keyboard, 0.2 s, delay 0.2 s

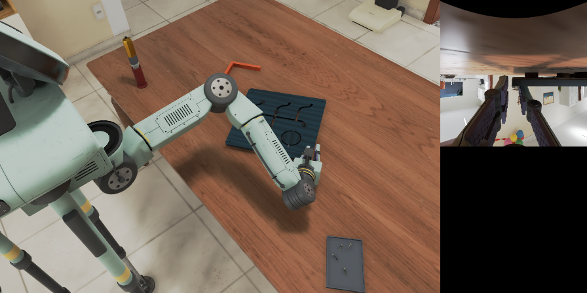R 196 977 784, 31 34 89, -94 0 33, 16. Base. Camera 1014, -8 76 65, 99 11 0

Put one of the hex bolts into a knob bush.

> x16
